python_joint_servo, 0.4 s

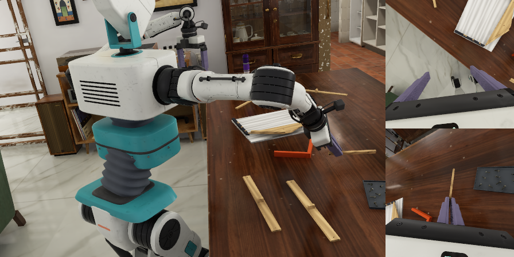R joints 61 109 -88 121 -131 35 106, 393 -552 85, 58 -20 -79, -78 -42 -47, 6. L joints 103 20 -84 70 -82 105 -135, 532 111 273, -1 0 -100, -13 -99 0, 128. Torso joints 320. Base. Camera -723 -895 663, 71 60 -37, 60 -79 -13
right.servo_j([1.069, 1.910, -1.540, 2.114, -2.281, 0.611, 1.855])
right.gripper.move(0.006)
left.servo_j([1.801, 0.343, -1.458, 1.222, -1.424, 1.828, -2.364])
left.gripper.move(0.128)
torso.move(0.320)
base.move(0.000, 0.000, 0.000)

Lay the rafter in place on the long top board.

right.servo_j([1.074, 1.885, -1.531, 2.112, -2.288, 0.636, 1.869])
right.gripper.move(0.000)
left.servo_j([1.800, 0.366, -1.456, 1.245, -1.425, 1.827, -2.363])
base.move(0.000, 0.000, -0.227)
